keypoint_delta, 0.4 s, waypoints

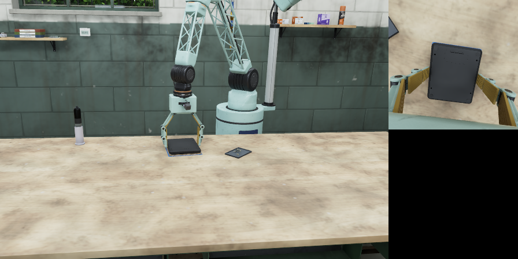R -49 554 1572, 0 100 -1, -98 0 -20, 149. Base. Camera 580, 0 29 96, 100 -2 0

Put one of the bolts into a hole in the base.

R500500500511500502489500498 B500500500
